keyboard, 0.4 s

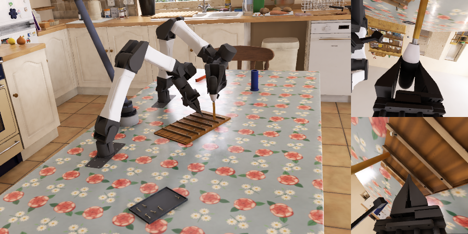R 72 597 1472, 49 87 3, -87 50 -7, 0. L 121 476 1413, -34 17 -92, 94 0 -35, 36. Camera 1389, -3 38 92, 100 7 0

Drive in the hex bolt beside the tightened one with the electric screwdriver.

L> x3
